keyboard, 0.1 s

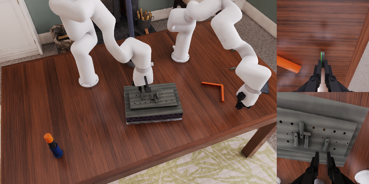R 30 959 826, 1 100 0, -96 1 -28, 19. L 581 1049 772, -7 100 0, 38 3 -93, 7. Camera 1861, 0 77 64, 100 -1 0

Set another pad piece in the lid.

R> d5 r5 s1 q6 l1 z6 L> a16 r7 w4 e5 j3 x7
